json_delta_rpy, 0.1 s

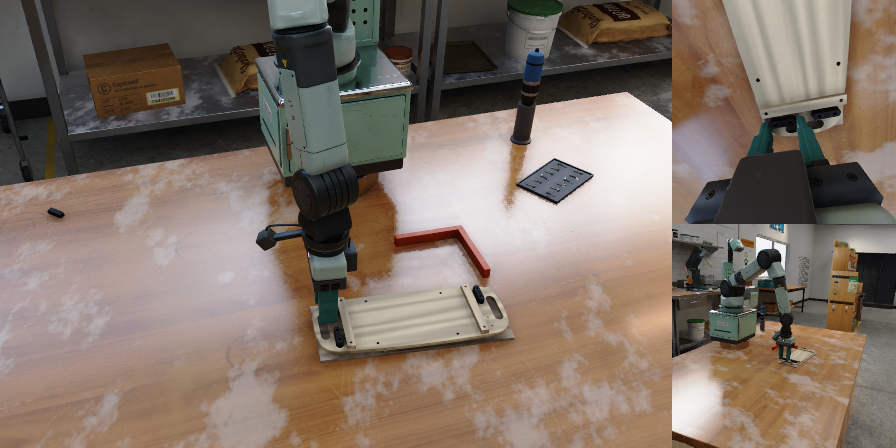R 413 -137 794, 0 0 -100, 99 -15 0, 36. Camera 1178 -361 1541, -77 24 -59, 30 95 0

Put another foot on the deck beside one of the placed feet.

{"arm": {"grip": 0.30}}
